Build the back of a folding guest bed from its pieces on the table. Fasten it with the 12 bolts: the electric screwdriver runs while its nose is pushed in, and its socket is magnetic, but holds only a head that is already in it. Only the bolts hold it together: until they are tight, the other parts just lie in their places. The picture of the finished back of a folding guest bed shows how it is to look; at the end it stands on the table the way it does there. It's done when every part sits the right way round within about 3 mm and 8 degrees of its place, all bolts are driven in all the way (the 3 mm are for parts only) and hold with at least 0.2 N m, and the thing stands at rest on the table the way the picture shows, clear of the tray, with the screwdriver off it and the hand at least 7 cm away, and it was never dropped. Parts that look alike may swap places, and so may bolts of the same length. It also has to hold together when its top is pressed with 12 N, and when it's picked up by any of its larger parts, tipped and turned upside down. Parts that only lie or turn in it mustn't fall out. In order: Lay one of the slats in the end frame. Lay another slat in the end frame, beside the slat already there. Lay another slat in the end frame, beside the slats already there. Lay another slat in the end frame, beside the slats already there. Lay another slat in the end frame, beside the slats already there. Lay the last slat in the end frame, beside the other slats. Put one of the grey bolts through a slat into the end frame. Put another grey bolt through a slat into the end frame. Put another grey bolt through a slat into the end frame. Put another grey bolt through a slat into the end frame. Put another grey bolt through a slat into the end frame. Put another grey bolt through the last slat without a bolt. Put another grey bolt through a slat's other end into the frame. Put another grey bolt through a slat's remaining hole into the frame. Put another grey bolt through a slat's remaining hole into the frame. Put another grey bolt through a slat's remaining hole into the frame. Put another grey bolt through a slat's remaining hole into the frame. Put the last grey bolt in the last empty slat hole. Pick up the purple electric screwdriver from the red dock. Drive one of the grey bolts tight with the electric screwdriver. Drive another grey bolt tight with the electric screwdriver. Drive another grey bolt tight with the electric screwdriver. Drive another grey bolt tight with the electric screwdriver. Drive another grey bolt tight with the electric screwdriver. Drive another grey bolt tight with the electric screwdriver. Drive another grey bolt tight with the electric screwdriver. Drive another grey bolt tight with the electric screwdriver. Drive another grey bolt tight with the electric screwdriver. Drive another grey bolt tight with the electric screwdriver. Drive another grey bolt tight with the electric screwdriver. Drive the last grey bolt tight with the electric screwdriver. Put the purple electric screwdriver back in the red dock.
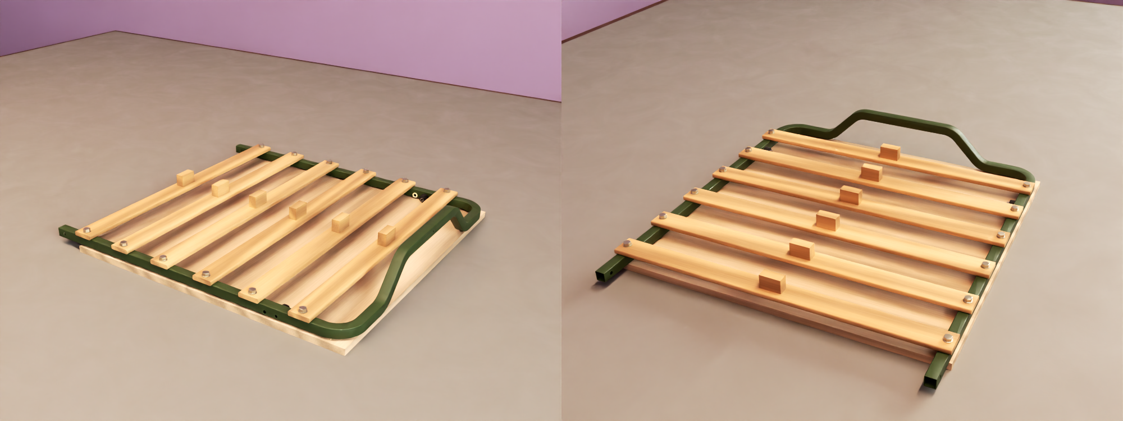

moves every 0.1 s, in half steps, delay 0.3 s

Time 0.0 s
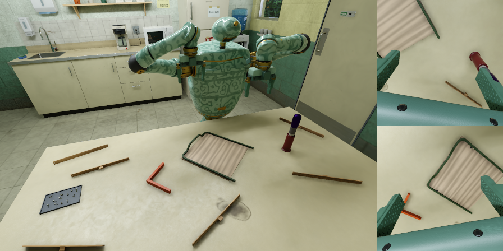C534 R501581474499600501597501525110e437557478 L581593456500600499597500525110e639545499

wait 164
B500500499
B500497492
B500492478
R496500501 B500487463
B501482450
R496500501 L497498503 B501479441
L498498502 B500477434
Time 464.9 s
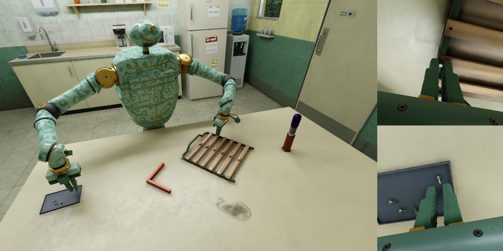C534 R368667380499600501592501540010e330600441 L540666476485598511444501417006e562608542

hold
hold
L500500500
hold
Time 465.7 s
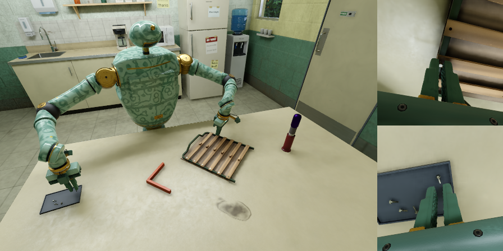C534 R368667380499600501592501540010e330600441 L540666476485598511444501417006e563607541

L500500500
hold
hold
hold
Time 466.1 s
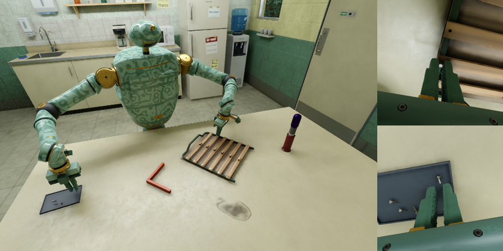C534 R368667380499600501592501540010e330600441 L540667476485598511444501417006e563607541

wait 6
L498500500
hold
L496502499
hold
L496500499
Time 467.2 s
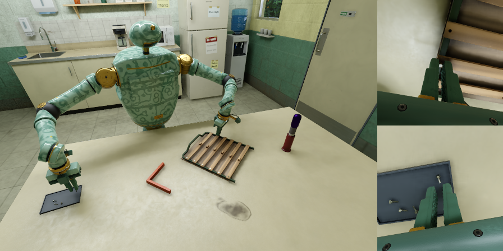C534 R368667380499600501592501540010e330600441 L540667476485598511444501417006e563607541

hold
hold
hold
hold
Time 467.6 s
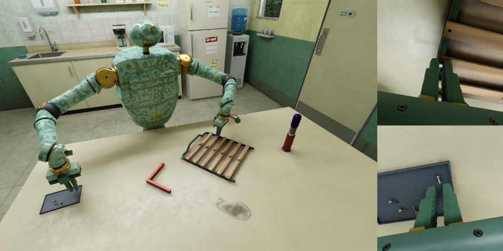C534 R368667380499600501592501540010e330600441 L540667476485598511444501417006e563607541

L498500498
hold
hold
hold
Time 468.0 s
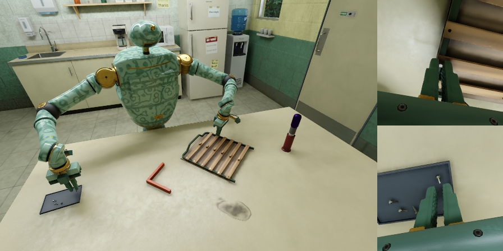C534 R368667381499600501592501540010e330600441 L540667476485598511444501417006e563607541

hold
hold
hold
hold
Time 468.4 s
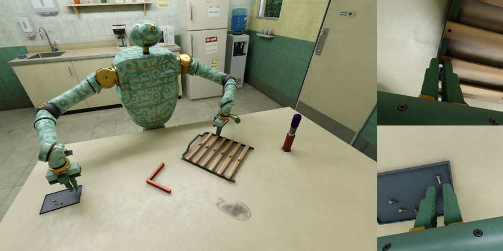C534 R368667381499600501592501540010e330600441 L540667476485598511444501417006e563607541

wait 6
L498500500
L498500502
L501498504500500500509
hold
hold
hold
hold
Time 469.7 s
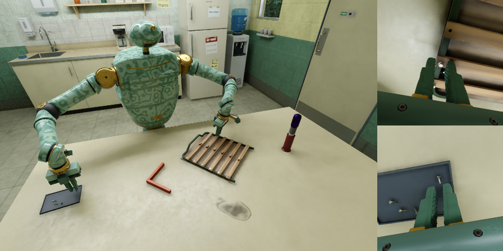C534 R367667380499600501592501540010e330600441 L540666476485598511444501417015e563607541

hold
R500504502 L498498502
R501512504 L498492500
R501518504 L500480500
R498520502 L498460500
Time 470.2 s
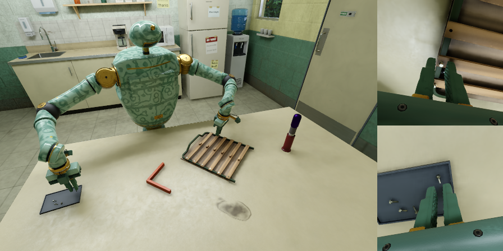C534 R368667380499600501592501540010e330601441 L540666476485598511444501417015e563606541

R498516500 L498448502
R500510502 L500454502
R500506502 L500470500
L500486500
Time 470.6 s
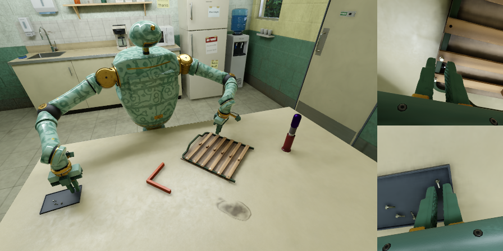C534 R368671381499600501592501540010e330602441 L540660476485598511444501417015e564603541

hold
R500500500
hold
hold
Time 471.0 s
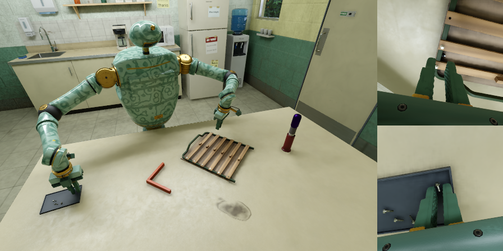C534 R368672381499600501592501540010e331603441 L540655476485598511444501417015e565601541

R500500500500500500497
hold
R500500500500500500497
hold
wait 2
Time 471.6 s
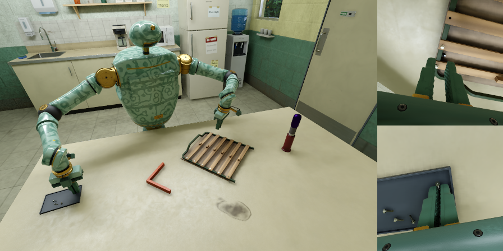C534 R368672381499600501592501540002e331603441 L540655476485598511444501417015e565601541

hold
R500500502500500500508
hold
R498500500
hold
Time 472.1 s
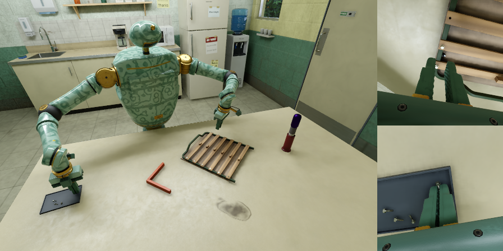C534 R368672381499600501592501540002e331603441 L540655476485598511444501417015e565601541

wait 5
R500498500
R500490500
R502480502500496500500
R510470506499484496500
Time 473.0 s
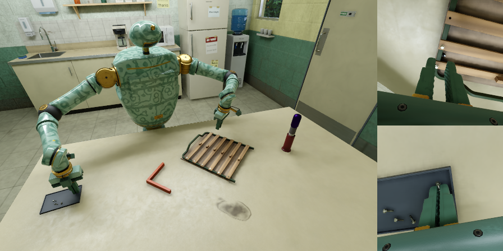C534 R368672381499600501592501540002e331603441 L540655476485598511444501417015e565601541

R522468514498468492500
R541474526497446488500
R556482537497430486500
R562488539494420483500
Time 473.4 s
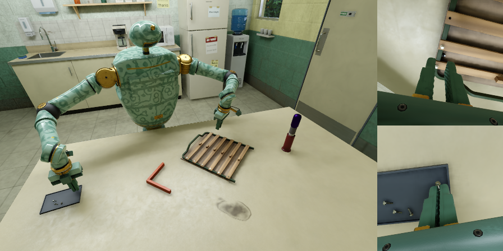C534 R370667382501600500586499551002e329600441 L540655476485598511444501417015e565601541

R562492539492418481500
R562490537487418480500
R562490537485418479500
R564492539485420479500
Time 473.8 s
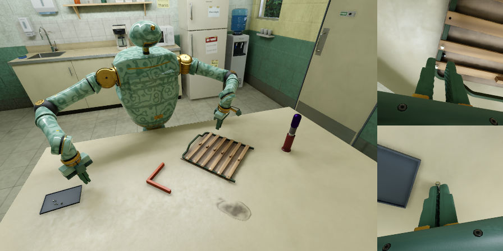C534 R383664390513599499543495590002e327597443 L540655476485598511444501417015e565601541

R564490537483422477500
R564488537480424476500
R562486539478426476500
R565486541476426475500
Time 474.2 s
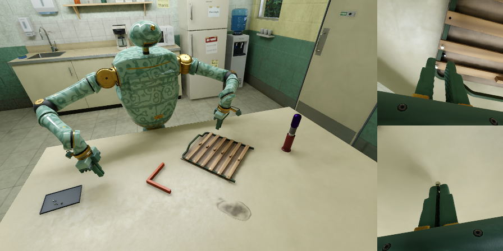C534 R397662398529596500482505598002e326597443 L540655476485598511444501417015e565601541

R565488541473428473500
R563488541471430472500
R560488540469432472500
R561486542467436471500
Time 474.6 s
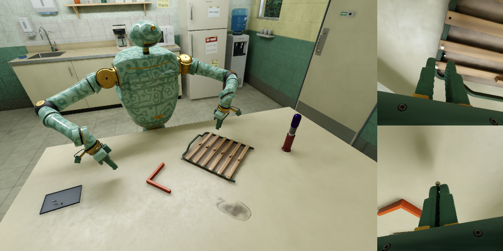C534 R412660406545589504435529570002e327599443 L540655476485598511444501417015e565601541

R563486543466438469500e511532504 L500498500
R563486543464440469500 L496490501500498500500
R562484539462442468500 L487480497500494500500
R562482539461444466500 L466470485500484500500
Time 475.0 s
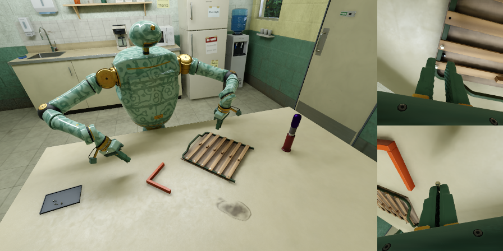C534 R426657416561579510421558521002e329605443 L540655476485598511444501417015e565600541

R562484539459448464500 L443464474500474500500
R562486539459452464500 L424462464500464500500
R561486542457454465500 L413464458500460502500
R560486540457456463500 L410462463500458502500
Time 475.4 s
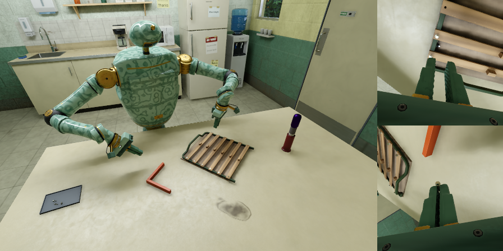C534 R440653424573566517440574470002e334613443 L533649473484598509454501411015e565598537

R562486539456460461500 L410462467500458500500
R560484540454464461500 L410462467498458500500
R558484540454466461500 L410462463498456502500
R560484540454468459500 L411462461500456502500
